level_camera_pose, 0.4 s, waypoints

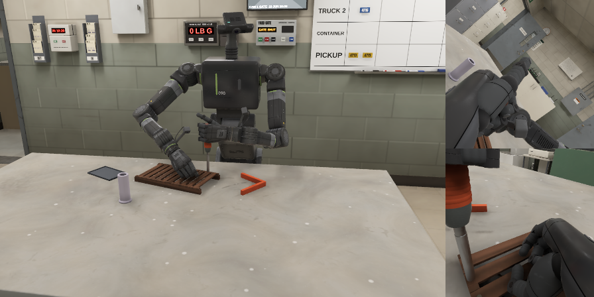R -108 592 1446, 57 82 -5, 22 -21 -95, 6, tips 18 32 106, 18 63 108, 7 43 74, -10 41 66, -21 39 60. L -113 397 1536, -82 -9 57, 56 12 82, 0, tips 68 -94 80, 22 -38 69, 5 -32 58, -11 -30 58, -28 -40 71. Base. Camera 618, 0 31 95, 100 1 0
R473648611557582495522479405006t500500500i500500500m500500500r500500500l500500500 L472599634418491557556512582000t500500500i500500500m500500500r500500500l500500500 B500500500

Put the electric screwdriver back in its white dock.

R473649611557582495522479405008t499498500m500500499l500501499 L472597634418491557556511582000t497499500i500498495m500496497r500498496l500500497
